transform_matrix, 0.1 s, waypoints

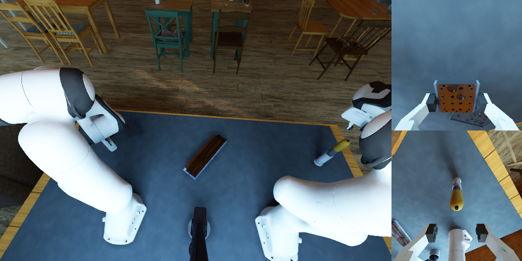R 405 -673 302, 0 0 -100, -67 -74 0, 58. L 366 554 80, -2 -2 -100, 59 81 -3, 56. Camera -87 7 904, 58 5 -81, 9 -100 0
right matrix: 0.741 -0.672 -0.002 0.405 -0.672 -0.741 0.002 -0.673 -0.003 0.000 -1.000 0.302; gripper: 0.058
left matrix: -0.807 0.590 -0.025 0.366 0.590 0.807 -0.020 0.554 0.008 -0.031 -0.999 0.080; gripper: 0.056

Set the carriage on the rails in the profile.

right matrix: 0.741 -0.672 -0.002 0.405 -0.672 -0.741 0.003 -0.673 -0.003 -0.001 -1.000 0.303
left matrix: -0.854 0.520 -0.019 0.378 0.520 0.854 -0.020 0.528 0.006 -0.027 -1.000 0.081; gripper: 0.046
